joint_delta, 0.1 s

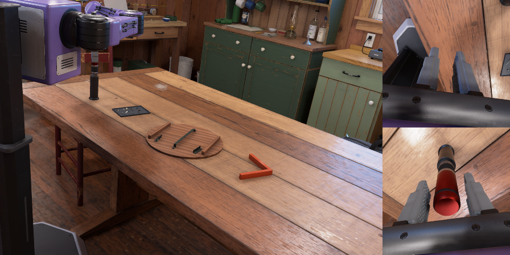R joints 90 3 88 63 -54 -108 -30, 552 45 199, 0 0 -100, -83 -56 0, 52. L joints 145 11 34 123 -32 -47 -70, 386 93 189, 0 0 -100, 60 -80 0, 24. Torso joints 761. Base. Camera -989 -906 639, 89 26 -38, 32 -94 12

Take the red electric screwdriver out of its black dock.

R483501486502477530487500 L510507504501511486499500 T492 B500500500
